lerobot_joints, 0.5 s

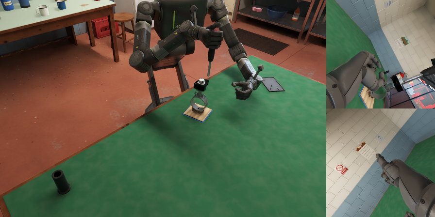R joints 60 21 -45 114 -6 -58 137, 587 -8 422, 58 81 8, 80 -59 12, 0, tips 66 95 80, 22 42 72, 5 39 69, -11 38 69, -29 47 73. L joints 40 20 -30 63 139 -45 -5, 608 60 150, -10 -96 25, -99 11 2, 4, tips 18 -33 106, 18 -61 108, 6 -44 74, -10 -40 66, -21 -39 59. Torso joints 246. Base. Camera 1429 -578 835, -73 24 -64, 31 95 0
{"right_j1.pos": 60.2, "right_j2.pos": 21.3, "right_j3.pos": -44.7, "right_j4.pos": 114.2, "right_j5.pos": -6.0, "right_j6.pos": -57.5, "right_j7.pos": 136.7, "right_grip.pos": 0, "right_thumb_x.pos": 66.4, "right_thumb_y.pos": 94.6, "right_thumb_z.pos": 79.9, "right_index_x.pos": 21.7, "right_index_y.pos": 42.5, "right_index_z.pos": 72.3, "right_middle_x.pos": 4.9, "right_middle_y.pos": 38.7, "right_middle_z.pos": 69.2, "right_ring_x.pos": -11.5, "right_ring_y.pos": 38.0, "right_ring_z.pos": 68.8, "right_little_x.pos": -29.1, "right_little_y.pos": 47.1, "right_little_z.pos": 73.3, "left_j1.pos": 39.9, "left_j2.pos": 19.6, "left_j3.pos": -29.9, "left_j4.pos": 62.6, "left_j5.pos": 139.2, "left_j6.pos": -44.5, "left_j7.pos": -4.5, "left_grip.pos": 4, "left_thumb_x.pos": 17.6, "left_thumb_y.pos": -33.1, "left_thumb_z.pos": 106.2, "left_index_x.pos": 17.9, "left_index_y.pos": -61.0, "left_index_z.pos": 108.3, "left_middle_x.pos": 6.4, "left_middle_y.pos": -43.7, "left_middle_z.pos": 74.3, "left_ring_x.pos": -10.1, "left_ring_y.pos": -40.0, "left_ring_z.pos": 65.9, "left_little_x.pos": -21.2, "left_little_y.pos": -39.3, "left_little_z.pos": 59.2, "t1.pos": 246.0, "forward.pos": 0.0, "left.pos": 0.0, "turn_left.pos": 0.0}

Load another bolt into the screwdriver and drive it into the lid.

{"right_j1.pos": 59.6, "right_j2.pos": 21.3, "right_j3.pos": -44.8, "right_j4.pos": 114.3, "right_j5.pos": -6.4, "right_j6.pos": -57.2, "right_j7.pos": 136.6, "right_grip.pos": 0, "right_thumb_x.pos": 64.0, "right_thumb_y.pos": 95.5, "right_thumb_z.pos": 79.9, "right_index_x.pos": 21.8, "right_index_y.pos": 43.5, "right_index_z.pos": 68.7, "right_middle_x.pos": 4.9, "right_middle_y.pos": 41.1, "right_middle_z.pos": 65.3, "right_ring_x.pos": -11.7, "right_ring_y.pos": 40.1, "right_ring_z.pos": 66.1, "right_little_x.pos": -29.1, "right_little_y.pos": 46.9, "right_little_z.pos": 72.7, "left_j1.pos": 39.9, "left_j2.pos": 19.5, "left_j3.pos": -29.9, "left_j4.pos": 62.6, "left_j5.pos": 139.1, "left_j6.pos": -44.5, "left_j7.pos": -4.6, "left_grip.pos": 5, "left_thumb_x.pos": 17.7, "left_thumb_y.pos": -33.2, "left_thumb_z.pos": 106.2, "left_index_x.pos": 18.0, "left_index_y.pos": -61.1, "left_index_z.pos": 108.1, "left_middle_x.pos": 6.3, "left_middle_y.pos": -44.1, "left_middle_z.pos": 73.7, "left_ring_x.pos": -10.1, "left_ring_y.pos": -40.2, "left_ring_z.pos": 65.3, "left_little_x.pos": -21.0, "left_little_y.pos": -39.2, "left_little_z.pos": 59.3, "t1.pos": 246.1, "forward.pos": 0.1, "left.pos": -0.1, "turn_left.pos": 0.0}
